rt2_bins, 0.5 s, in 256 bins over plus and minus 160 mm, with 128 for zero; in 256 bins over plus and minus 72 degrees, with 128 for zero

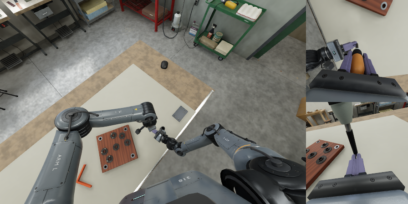R 315 -35 118, 76 53 -39, 57 -82 0, 3. L 325 -28 262, 0 1 -100, 98 18 1, 31. Base. Camera 213 -17 1023, 34 -11 -93, -30 -95 0

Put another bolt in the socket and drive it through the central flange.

0 128 128 128 128 128 128 255 128 128 128 128 128 130 254 128 128 128
